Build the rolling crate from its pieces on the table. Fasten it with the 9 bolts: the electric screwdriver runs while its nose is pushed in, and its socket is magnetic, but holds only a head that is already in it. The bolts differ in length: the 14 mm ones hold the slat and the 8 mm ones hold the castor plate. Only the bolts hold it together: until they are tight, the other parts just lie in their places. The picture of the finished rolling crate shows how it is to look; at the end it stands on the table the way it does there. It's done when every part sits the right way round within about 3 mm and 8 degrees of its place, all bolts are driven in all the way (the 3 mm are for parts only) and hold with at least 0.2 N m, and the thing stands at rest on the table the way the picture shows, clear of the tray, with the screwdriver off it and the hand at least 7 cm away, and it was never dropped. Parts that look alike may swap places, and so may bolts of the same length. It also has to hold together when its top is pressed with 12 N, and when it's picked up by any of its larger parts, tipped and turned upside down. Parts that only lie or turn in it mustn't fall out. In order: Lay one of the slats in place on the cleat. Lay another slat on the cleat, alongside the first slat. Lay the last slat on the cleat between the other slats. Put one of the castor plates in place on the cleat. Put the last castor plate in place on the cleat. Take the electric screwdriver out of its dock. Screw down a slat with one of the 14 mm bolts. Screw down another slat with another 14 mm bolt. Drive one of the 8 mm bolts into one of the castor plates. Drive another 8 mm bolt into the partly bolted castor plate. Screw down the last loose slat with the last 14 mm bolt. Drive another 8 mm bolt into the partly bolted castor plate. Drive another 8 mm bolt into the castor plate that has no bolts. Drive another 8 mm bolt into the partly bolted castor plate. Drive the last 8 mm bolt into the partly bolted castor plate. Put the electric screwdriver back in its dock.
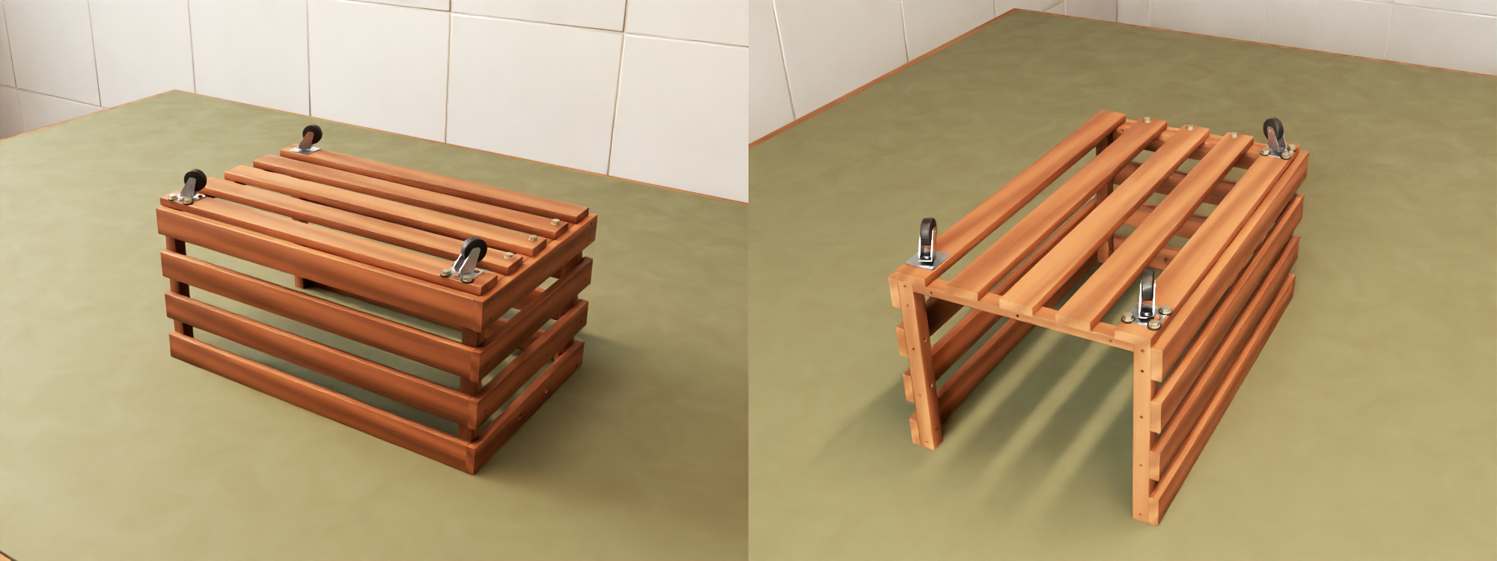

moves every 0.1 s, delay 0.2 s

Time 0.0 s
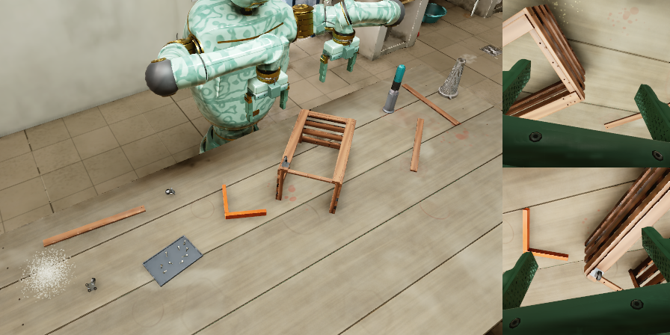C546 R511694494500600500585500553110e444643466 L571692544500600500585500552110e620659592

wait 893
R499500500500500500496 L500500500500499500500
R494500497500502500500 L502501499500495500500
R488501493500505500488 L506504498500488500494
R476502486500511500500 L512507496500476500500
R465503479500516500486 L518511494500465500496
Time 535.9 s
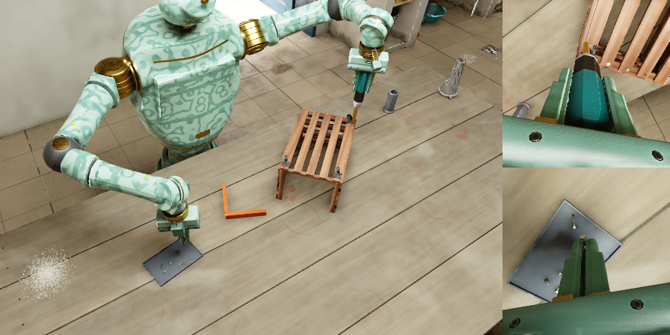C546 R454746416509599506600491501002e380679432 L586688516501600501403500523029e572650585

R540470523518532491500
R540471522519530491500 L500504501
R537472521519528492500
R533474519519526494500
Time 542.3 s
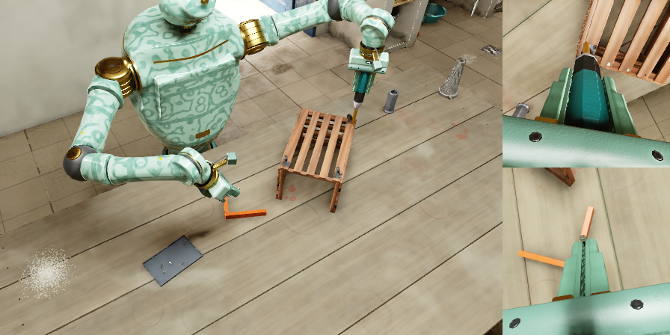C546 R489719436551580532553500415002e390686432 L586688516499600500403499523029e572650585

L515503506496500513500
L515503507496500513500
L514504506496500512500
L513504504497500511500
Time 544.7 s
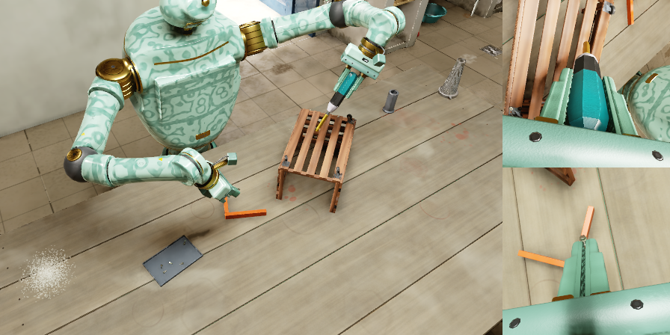C546 R489720436551580532553500415002e390687431 L562674491455587479412461527029e573649571

L458503467495500504500
L458507467496499504500
L459510467496499504500
L459511468495499504500
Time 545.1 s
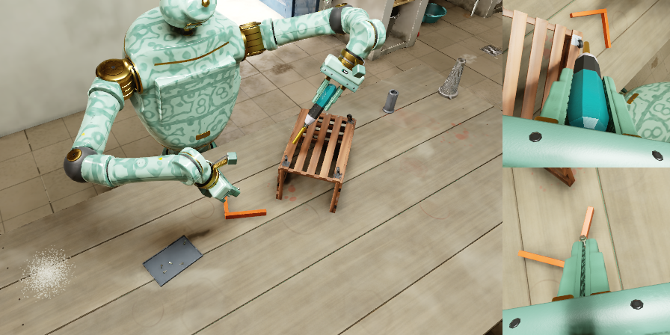C546 R489720436551580532553500415002e390687431 L545675477451583474414458529029e572650562

L460512469495499505500e495507475
Re501498502 L460513469495499504500
L461512471495500504500
L465515472497500504500e492509474
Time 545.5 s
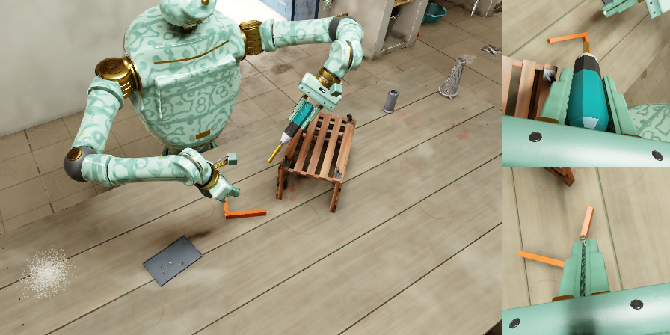C546 R489719436551580532553500415002e390686431 L528680463446579469416455530029e571653551

L472514476497499503500
L477515485
L484512492
L491508495
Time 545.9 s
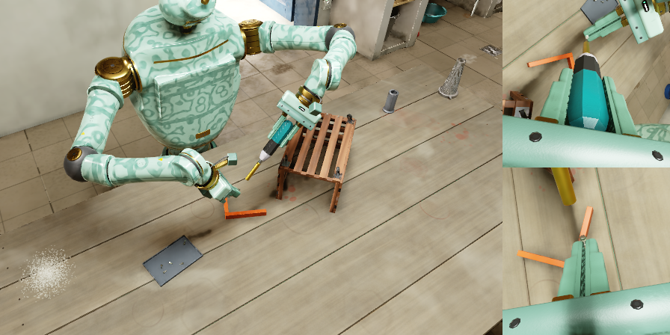C546 R489720436551580532553500415002e390686432 L514687452444575466418453532029e567656540

L497504498
R499498501
hold
hold
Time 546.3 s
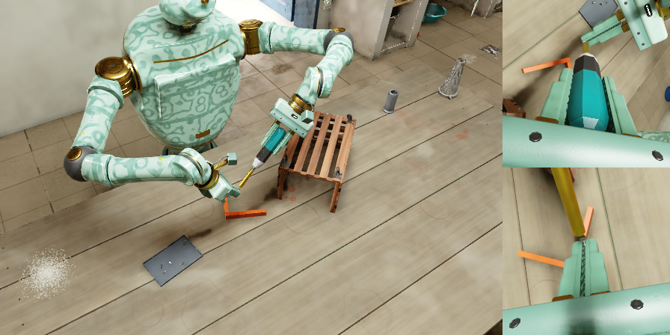C546 R489720436551580532553500415002e390686432 L510690450444575465418453532029e566658537

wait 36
L499499501
L501501502498500502500
L502504503497500504500
L503505502
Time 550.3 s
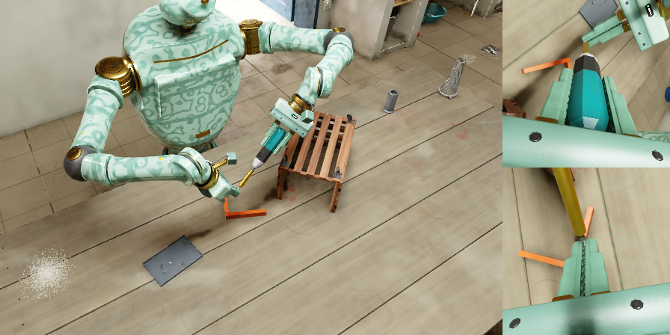C546 R489719436551580532553500415002e390686432 L510690450443575465418453532029e566658537

L501503501
L499501500
L498501500
hold
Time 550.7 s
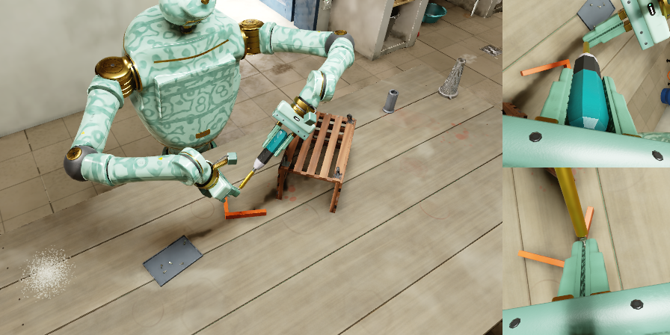C546 R489719436551580532553500415002e390686432 L511692451441572463419451533029e568661539

L499500500
L498500500
hold
hold
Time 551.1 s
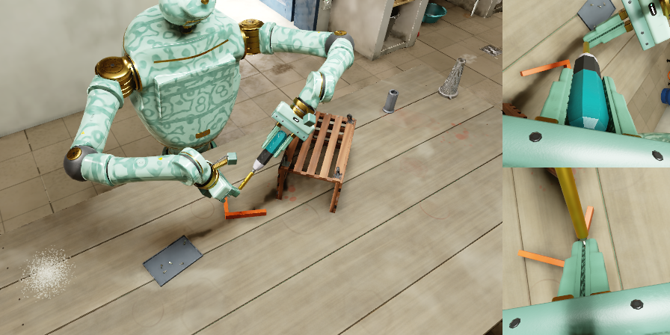C546 R489720436550580531553500415002e390686432 L511693450441572463419451533029e568662538

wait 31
L498500500
hold
L497499500
hold
L497499501
hold
